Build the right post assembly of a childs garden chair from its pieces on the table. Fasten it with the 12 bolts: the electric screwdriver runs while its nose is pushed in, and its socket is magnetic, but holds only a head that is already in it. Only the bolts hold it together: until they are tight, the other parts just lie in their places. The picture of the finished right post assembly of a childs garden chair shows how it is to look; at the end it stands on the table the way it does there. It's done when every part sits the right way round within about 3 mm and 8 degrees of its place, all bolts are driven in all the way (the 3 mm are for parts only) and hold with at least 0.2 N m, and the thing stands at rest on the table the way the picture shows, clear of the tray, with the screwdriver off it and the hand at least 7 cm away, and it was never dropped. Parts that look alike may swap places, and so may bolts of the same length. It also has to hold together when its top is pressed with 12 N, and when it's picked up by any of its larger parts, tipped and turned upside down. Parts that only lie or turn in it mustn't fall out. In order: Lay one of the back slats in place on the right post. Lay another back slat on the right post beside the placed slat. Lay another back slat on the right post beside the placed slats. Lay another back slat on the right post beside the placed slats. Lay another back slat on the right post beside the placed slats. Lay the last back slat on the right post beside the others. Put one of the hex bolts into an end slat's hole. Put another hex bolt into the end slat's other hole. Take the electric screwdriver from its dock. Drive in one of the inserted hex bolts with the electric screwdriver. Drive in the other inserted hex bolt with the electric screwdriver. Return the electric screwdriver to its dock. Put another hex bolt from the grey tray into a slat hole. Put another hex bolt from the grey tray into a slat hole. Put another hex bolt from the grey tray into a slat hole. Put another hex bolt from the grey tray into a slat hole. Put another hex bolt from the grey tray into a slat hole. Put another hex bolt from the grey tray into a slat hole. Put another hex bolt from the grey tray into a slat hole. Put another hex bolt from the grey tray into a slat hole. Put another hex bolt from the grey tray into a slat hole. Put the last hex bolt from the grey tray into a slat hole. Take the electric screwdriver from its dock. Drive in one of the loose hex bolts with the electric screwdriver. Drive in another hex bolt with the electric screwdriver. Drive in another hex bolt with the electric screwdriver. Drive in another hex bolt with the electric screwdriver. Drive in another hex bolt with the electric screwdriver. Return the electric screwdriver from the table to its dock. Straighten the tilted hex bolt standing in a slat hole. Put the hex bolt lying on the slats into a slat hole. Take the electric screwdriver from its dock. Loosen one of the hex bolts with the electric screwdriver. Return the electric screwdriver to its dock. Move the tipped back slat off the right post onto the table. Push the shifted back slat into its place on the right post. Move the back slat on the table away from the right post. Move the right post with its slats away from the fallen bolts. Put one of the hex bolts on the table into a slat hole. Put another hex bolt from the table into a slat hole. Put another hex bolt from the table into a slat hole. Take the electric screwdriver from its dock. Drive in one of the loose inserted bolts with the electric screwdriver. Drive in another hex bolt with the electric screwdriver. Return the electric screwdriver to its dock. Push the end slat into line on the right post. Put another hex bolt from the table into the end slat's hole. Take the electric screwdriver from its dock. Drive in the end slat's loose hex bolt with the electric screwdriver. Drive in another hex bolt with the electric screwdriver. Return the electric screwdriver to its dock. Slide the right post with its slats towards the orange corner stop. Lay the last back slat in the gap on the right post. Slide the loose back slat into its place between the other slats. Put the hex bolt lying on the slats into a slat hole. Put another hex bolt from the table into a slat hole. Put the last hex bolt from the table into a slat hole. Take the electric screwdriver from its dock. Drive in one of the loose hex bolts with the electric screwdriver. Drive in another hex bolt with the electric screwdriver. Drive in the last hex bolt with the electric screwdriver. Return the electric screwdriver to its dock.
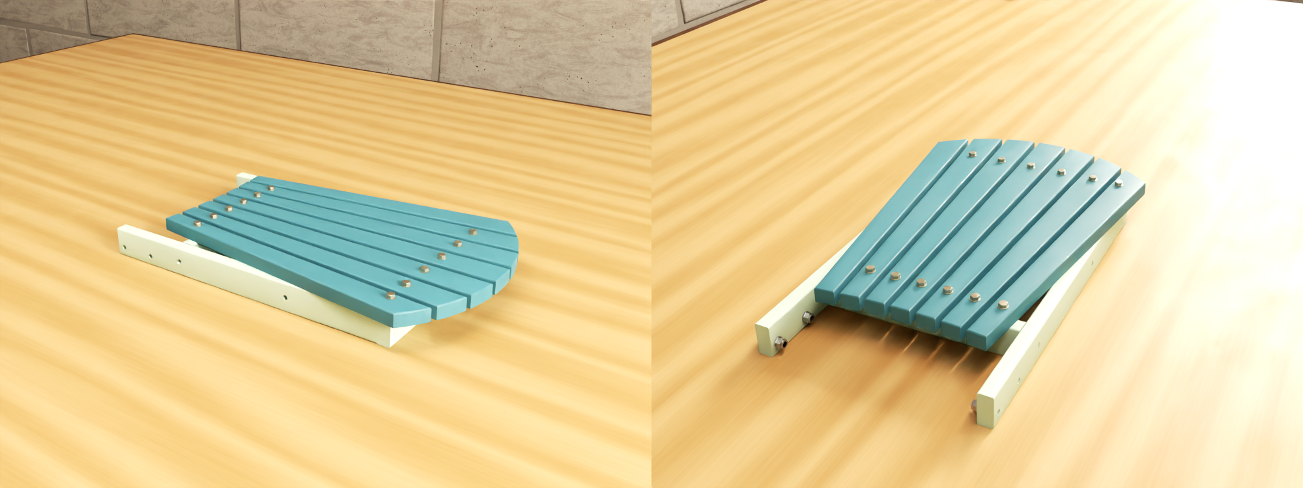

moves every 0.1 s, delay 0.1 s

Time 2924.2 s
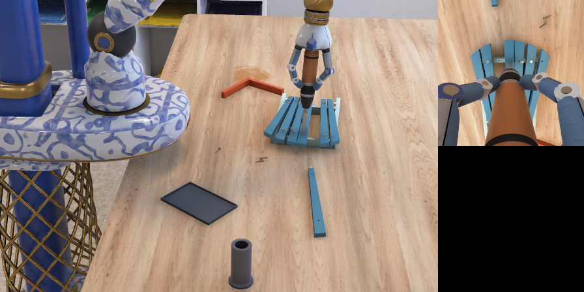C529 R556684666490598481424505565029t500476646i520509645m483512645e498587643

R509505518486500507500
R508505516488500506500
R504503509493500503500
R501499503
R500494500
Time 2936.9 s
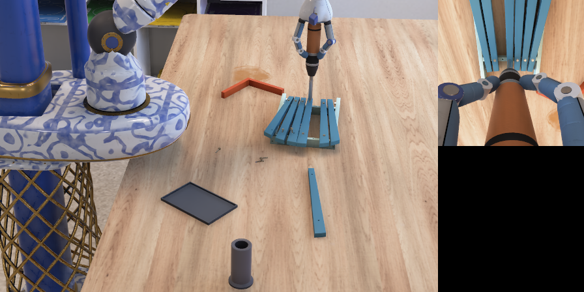C529 R563682708498600495425502566029t500476646i520509645m483512645e505596661

R500500500
R500502500
R500505500
R500507500
hold
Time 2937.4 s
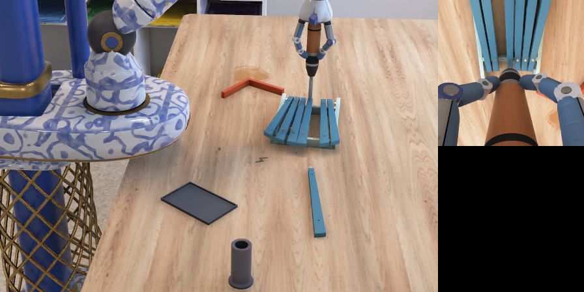C529 R563682708498600495425502566029t500476646i520509645m483512645e505596661

R499505500
R500505500
R500506499
R500506499
R500507499
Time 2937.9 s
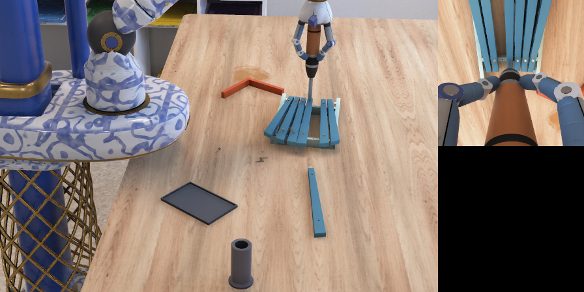C529 R563683708498600495425502566029t500476646i521509645m483512645e505596661

hold
R500506500
hold
hold
hold
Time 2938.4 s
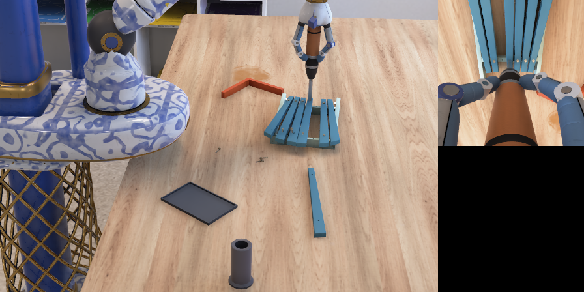C529 R563684708498600495425502566029t500476646i521509645m483513644e506596661

hold
hold
hold
Rm523482483
R500507499
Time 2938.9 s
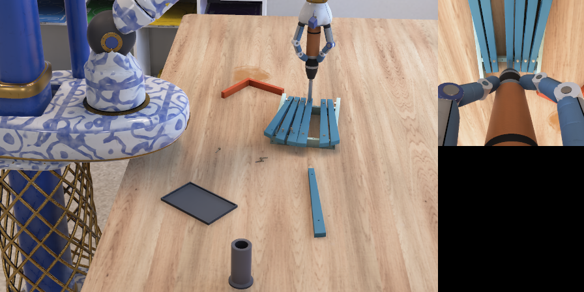C529 R563684708498600495425502566029t500476646i521509645m483513645e506597661

R500509499
R500512499
R500513500t500522489i473488484m523484485
R500514500
hold
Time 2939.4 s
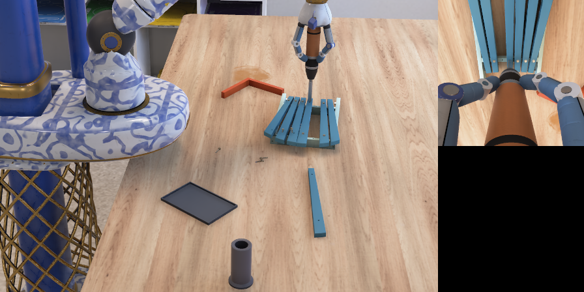C529 R563684708499600495425502566029t500476646i521508645m483513644e506597661

R500515499
hold
hold
hold
R500515500
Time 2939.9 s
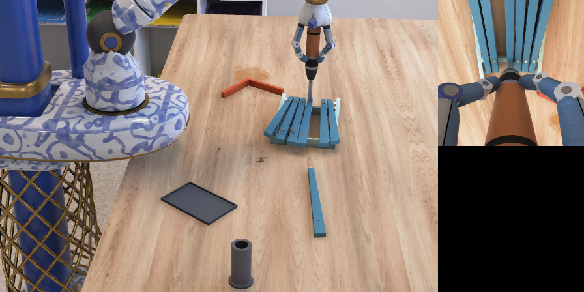C529 R563685708499600495425503566029t500477646i521509645m483513644e506597661

hold
R500516499
hold
R500515499
hold
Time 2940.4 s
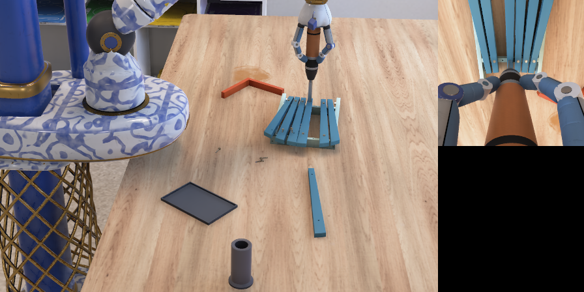C529 R563685708499600495425503566029t500477645i521509645m483513644e506597661

hold
R500515500
R500516500
hold
hold
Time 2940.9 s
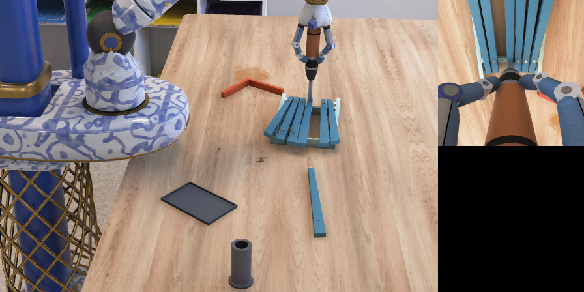C529 R563685708499600495425503566029t500477645i521509645m483513644e506597661

hold
hold
hold
hold
R500516499
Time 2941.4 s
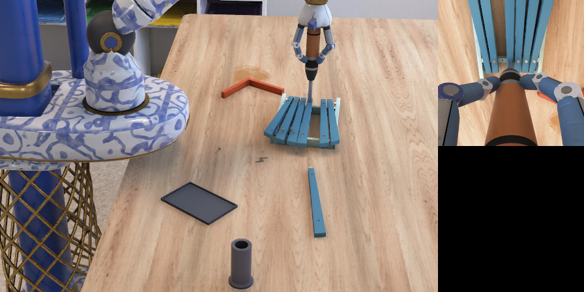C529 R563685708499600495425503566029t500477646i521508645m483513644e506597661

hold
Rm520482486
hold
hold
hold
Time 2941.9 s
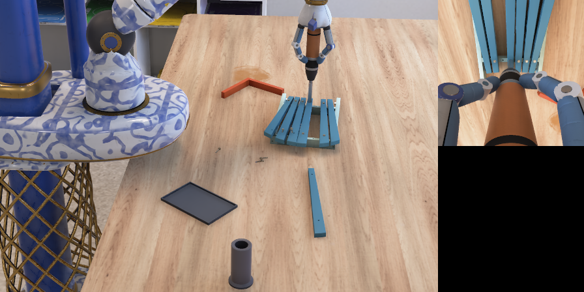C529 R563685708499600495424503566029t500477645i522508645m485514644e506597661

hold
hold
Re500503509
hold
hold
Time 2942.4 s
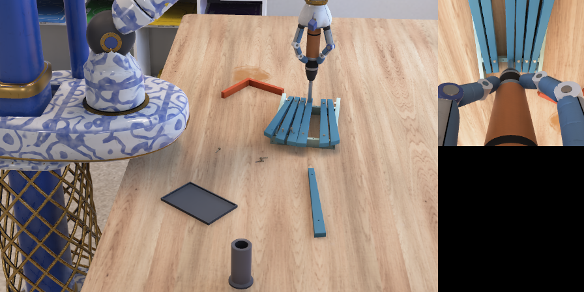C529 R563685708499600495425503566029t500477645i522508645m485514644e505596663

hold
hold
hold
hold
hold
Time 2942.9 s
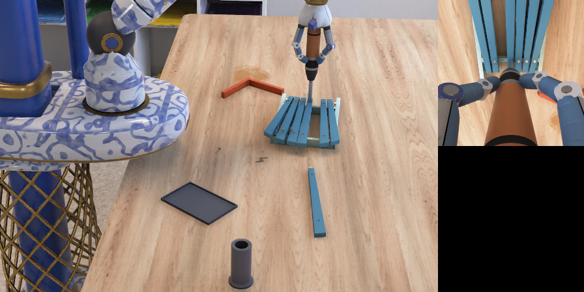C529 R563685708499600495425503566029t500477645i522508645m484514644e505596663

hold
hold
hold
hold
hold
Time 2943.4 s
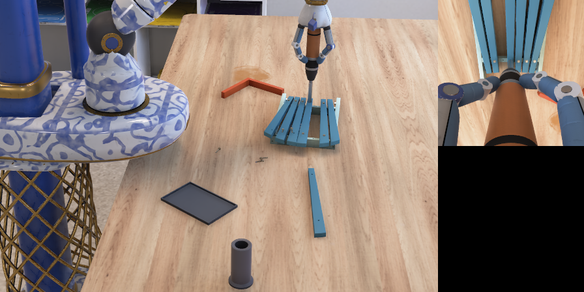C529 R563685708499600495425503566029t500477645i522508645m484514644e505596663

hold
hold
hold
hold
hold
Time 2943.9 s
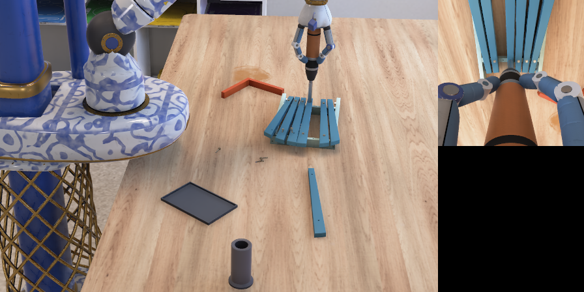C529 R563685708499600495425503566029t500477645i522508645m484514644e505596663

hold
hold
hold
hold
hold
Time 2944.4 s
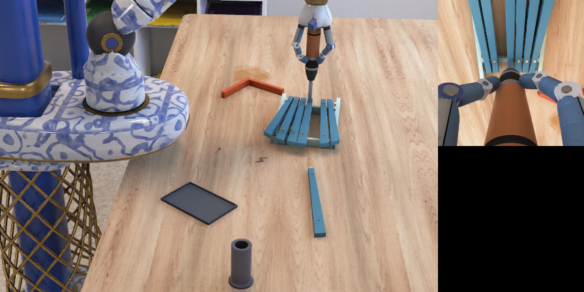C529 R563685708499600495425503566029t500477645i522508645m484514644e505596663

hold
hold
hold
hold
hold
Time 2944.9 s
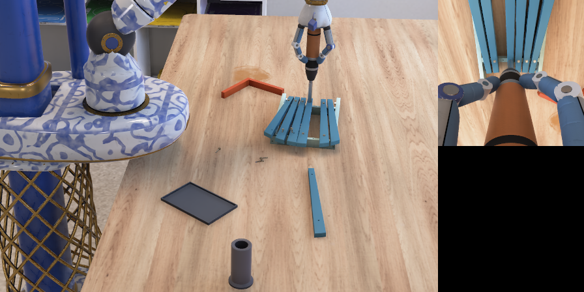C529 R563685708499600495425503566029t500477645i522508645m484514644e505596663

hold
hold
hold
hold
hold
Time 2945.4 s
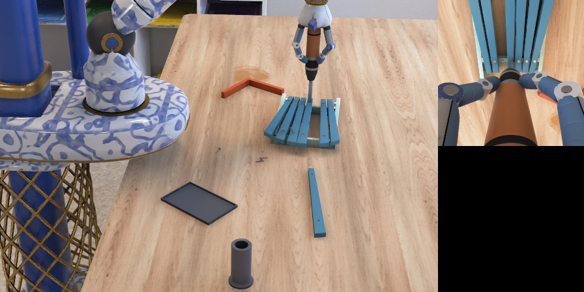C529 R563685708499600495425503566029t500477645i522508645m484514644e505596663

hold
hold
hold
hold
hold
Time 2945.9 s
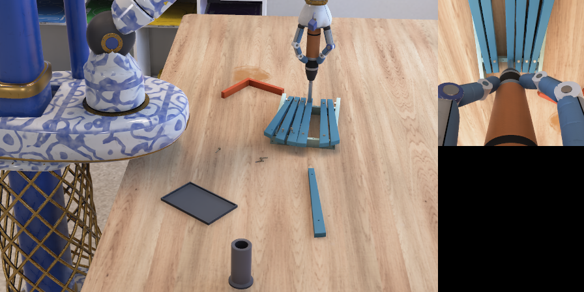C529 R563685708499600495425503566029t500477645i522508645m484514644e505596663

hold
hold
hold
hold
hold
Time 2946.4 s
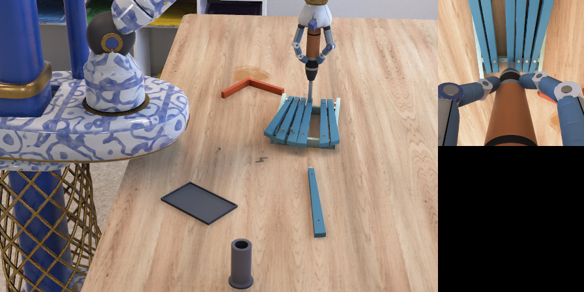C529 R563685708499600495425503566029t500477645i522508645m484514644e505596663

hold
R500513500
R500507500
R502503496502500503500
R507501490507500506500
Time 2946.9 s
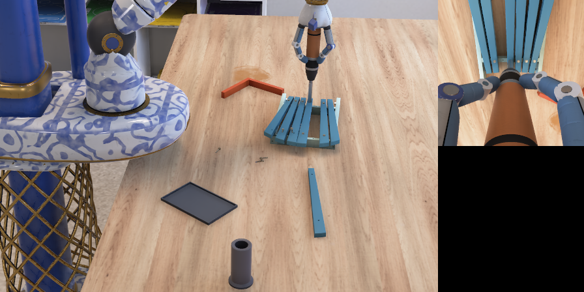C529 R563685708498600496425501566029t500477646i521508645m484514644e505596662

R511500485511500509500m522483485
R512503483512500510500
R511505483512500510500
R511506484512500510500
R509505487510500508500
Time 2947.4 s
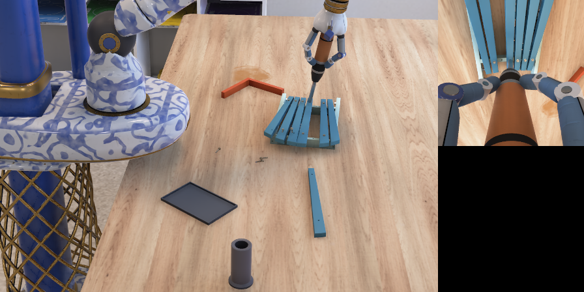C529 R569685701481597515426476563029t500477646i521508645m484514645e513606652

R504503493i473487484
R500499498
R500495500
R497491503498500498500
R492485507494500494500
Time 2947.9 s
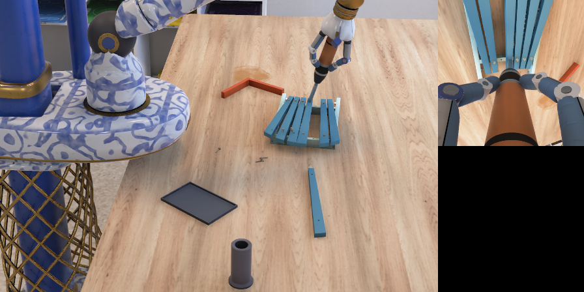C529 R570685700477595519427470562029t500476646i521508645m484513645e514608650

R487481511491500491500
R485482513490500490500m523484484
R486484513490501490500
R486484513490501489500
R488485507492504492500
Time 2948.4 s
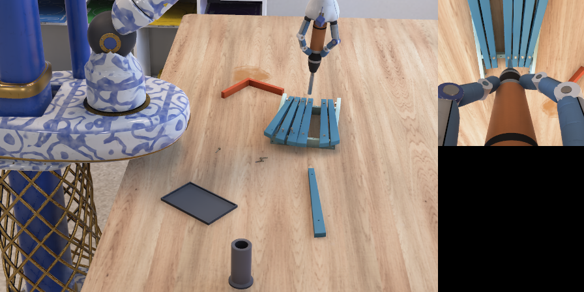C529 R563676705497600503425496566029t500477646i521508645m484514645e502592657

R491487496496511496500
R494489486499517500500
R494489482500519500500
R494490483499519500500i474487484
R494492483499519501500
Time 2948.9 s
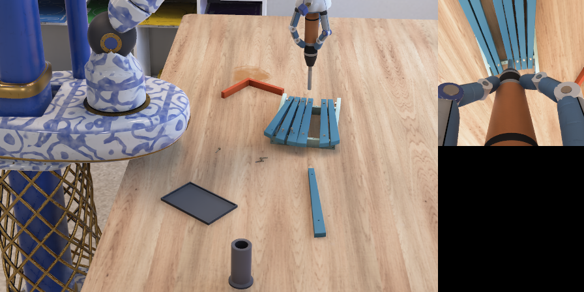C529 R560671700501600500443501582029t500477646i521508645m484514645e496586656

R494493483500519501500
R495492482500519500500
R494493482500518500500
R493494483500518500500
R493496482499519500500
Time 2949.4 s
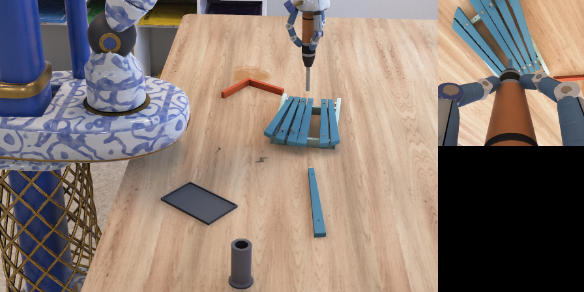C529 R558668691500600499473501596029t500477646i521508645m484514645e491581653

R493497481499519500500
R493498481500519500500
R493498481500519501500
R493498482500519500500
R494499482499518500500
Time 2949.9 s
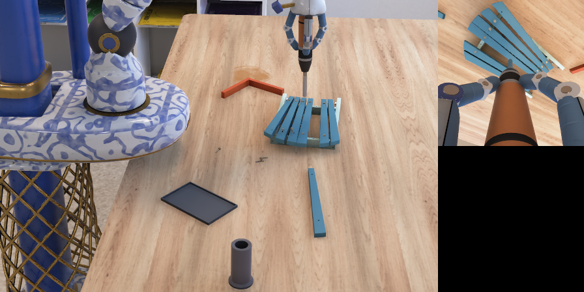C529 R555668681500600499511501599029t500477646i521508645m484514645e485576650

R493498481499518500500
R493498481500519500500m523484484
R493499482500519500500
R493499482499519500500i474486484
R493498482499519500500
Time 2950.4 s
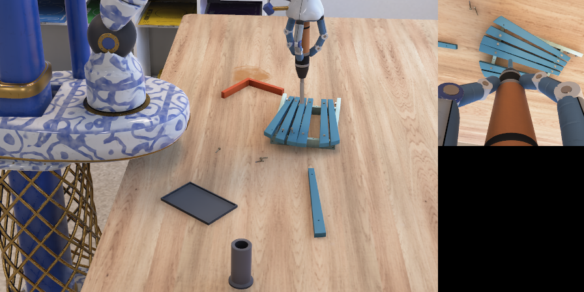C529 R552668672500600498541501591029t500477646i521508645m484514645e481574649

R493498481500519500500m523484484
R493499481500519500500
R494499481500519500500i473487484
R494498482499519500500
R493498482499519500500
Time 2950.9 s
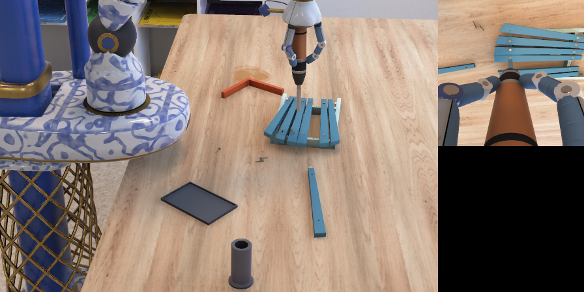C529 R549668661500600498572502569029t500477646i521508645m484514645e476571647

R493498482500518500500
R493499481500518500500
R493499481500519500500
R494498482499519500500
R494498482499519500500m523483484
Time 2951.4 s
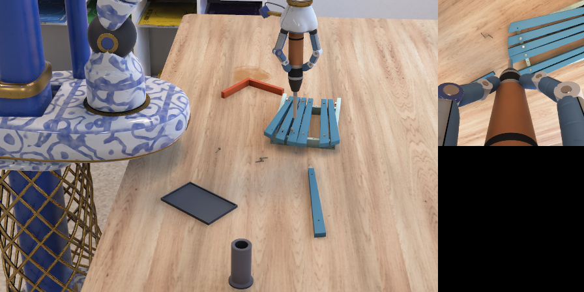C529 R546668651499600498591501541029t500477646i521508645m484514645e473570646

R493499482500519500500
R493499481500519500500
R493498481499519500500
R494498481499519499500
R494498482500519499500
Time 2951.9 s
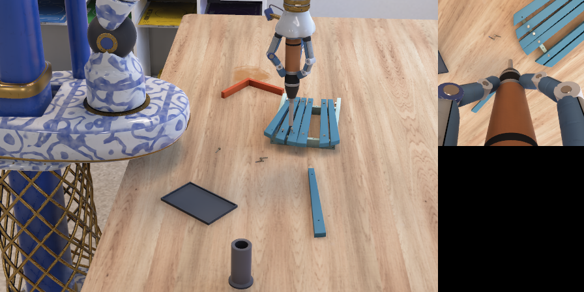C529 R543668641499600497600501508029t500477646i521508645m484514645e470569644

R493498482500518500500t500521490
R493499482500518500500
R493499482499519500500
R493499481499519499500
R493498481499519499500
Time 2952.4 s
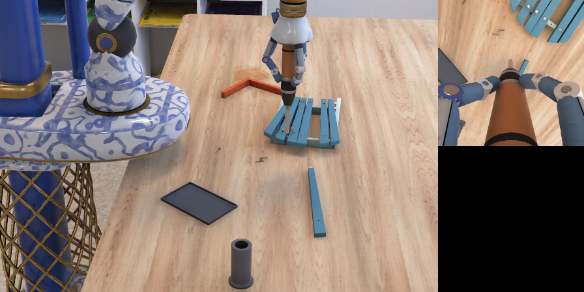C529 R540668631499600497597500474029t500477646i521508645m484514645e469568643

R493498482500519499500
R493498482500519500500
R494499482500519500500
R494499481499519500500
R493499482499518499500
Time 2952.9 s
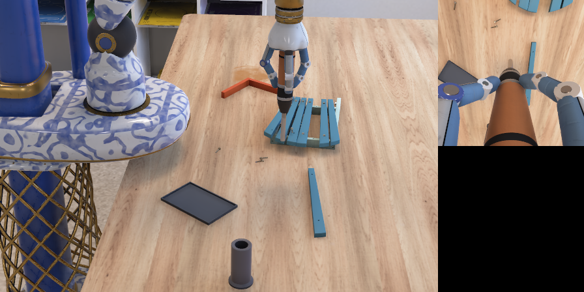C529 R538668621499600497582499443029t500477646i521508645m484514645e468568642

R493499482500519499500
R493498482500519499500
R494498481500519500500
R493498482499519500500
R493499482499519500500
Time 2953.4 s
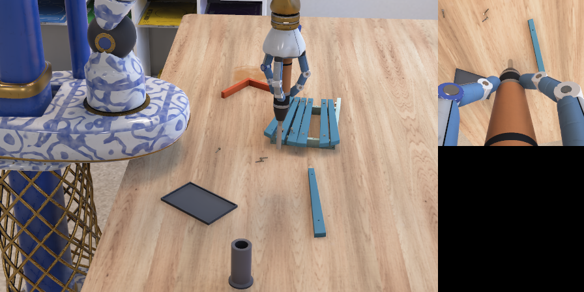C529 R535668611499600497558498418029t500477646i521508645m484514645e467568640

R493498482499518499500
R493498481500518499500
R493498481500519499500
R494499482500519499500
R494499482499519499500
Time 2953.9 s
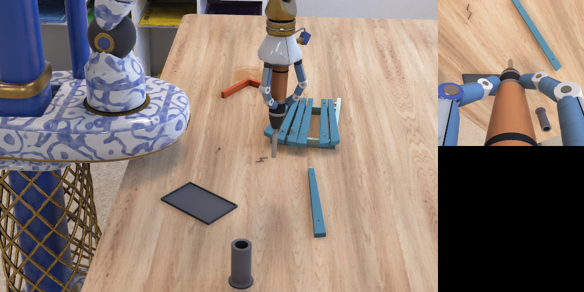C529 R532668602500600497527498404029t500477646i521508645m484514645e468568638

R493498482499519500500i473488484
R493498482499519500500m523482484
R494498482500519499500
R494499482500519499500
R493499482499518499500
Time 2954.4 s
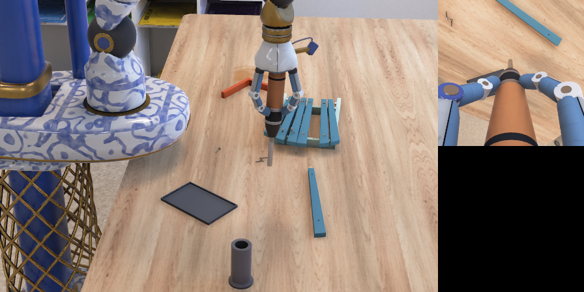C529 R529668593500600497496497400029t500477646i521508645m484514645e469569637

R493499482499518499500
R495498485500515499500
hold
hold
R499499501499500500500
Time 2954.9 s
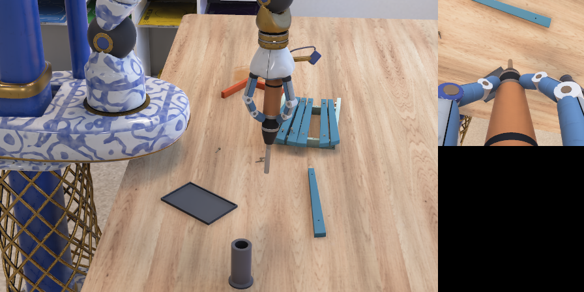C529 R527668586500600497473497404029t500477646i521508645m484514645e470570635

hold
hold
R500498500
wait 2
R499498498500502500500
R497495492500508500500
R495492486500515499500
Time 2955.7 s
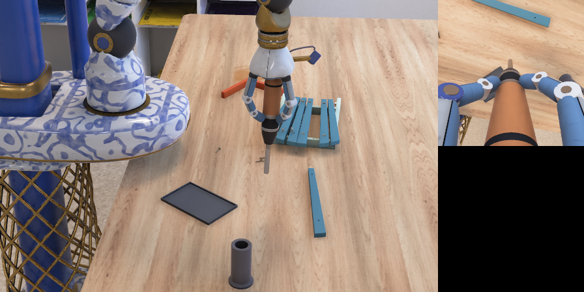C529 R527668586500600496470496405029t500477646i521508645m484514645e470570635

R494494482500518499500
R494497481500519499500i474487484
R494498482500519499500
R493498482500519499500
R493498482499519499500
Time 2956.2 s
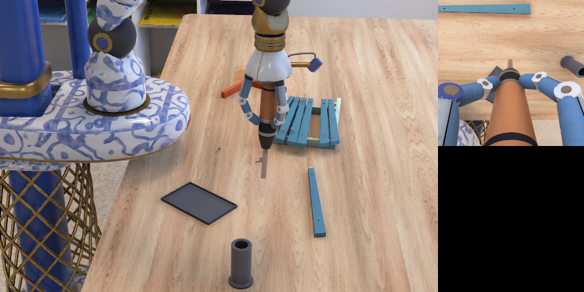C529 R524666576501600497441498419029t500476646i521508645m484514645e473571632

R493499481499519499500
R493499482499519499500
R493499482500519500500
R493498482500519499500
R493498482499519499500
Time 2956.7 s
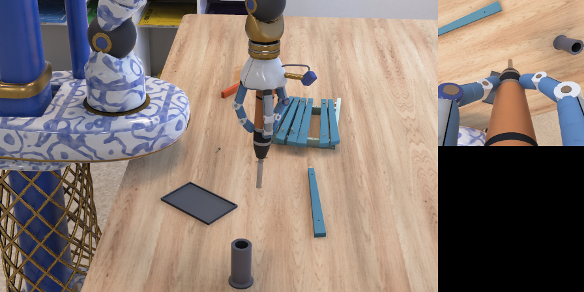C529 R521666567500600496417498444029t500476646i521508645m484514645e476573629

R493498482499518499500
R493499482499518499500
R493499482499519499500
R494499482500519499500
R494499482500519499500
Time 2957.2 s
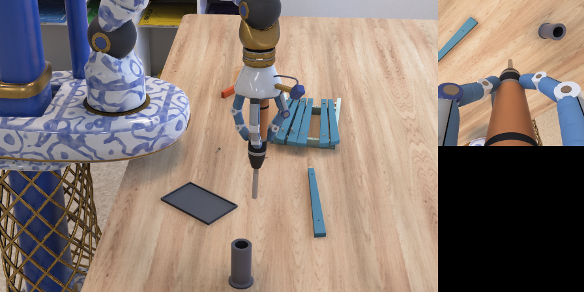C529 R518666558501600495404499472029t500476646i521508645m484514645e478575626

R494499481499519499500t499521490
R493498482499519499500t499521490
R493498482500518499500t499521490
R493499481499518499500t499521490
R493499480499517499500t499521490
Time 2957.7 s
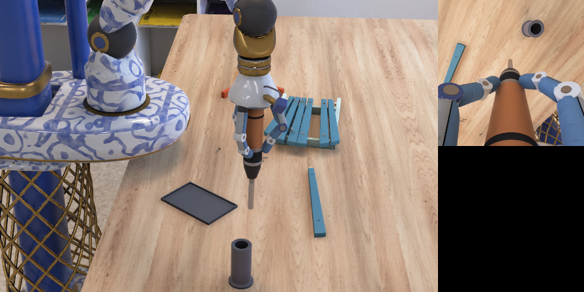C529 R516666548501600495400501506029t500476646i521508645m484514645e482579621

R491499477499512499500t499521490
R489499472500507499500t499521490
R489499472t499521490
R491500475t499521490
R493500480t499521490
